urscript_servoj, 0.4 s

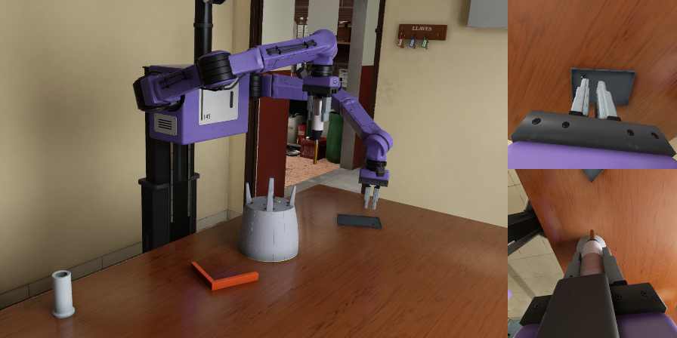R joints 108 8 94 73 61 126 112, 499 36 382, 0 0 -100, 100 2 0, 36. L joints 91 35 63 68 85 74 -58, 602 242 76, 0 -8 -100, -91 -41 3, 15. Torso joints 771. Base. Camera 1288 -1297 619, -59 77 -26, 79 62 4
servoj([1.8886, 0.1312, 1.6389, 1.2703, 1.0624, 2.2033, 1.9471]) # right
rq_move(159) # right
servoj([1.5875, 0.6125, 1.0930, 1.1943, 1.4796, 1.2958, -1.0072]) # left
rq_move(215) # left
set_torso([0.771])
set_base([0.000, 0.000, 0.0000])

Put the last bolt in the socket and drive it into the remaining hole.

servoj([1.8822, 0.1355, 1.6402, 1.2802, 1.0610, 2.1986, 1.9541]) # right
rq_move(188) # right
servoj([1.5054, 0.5360, 1.0635, 1.0367, 1.4645, 1.2741, -1.0076]) # left
set_base([0.000, 0.000, 0.0001])
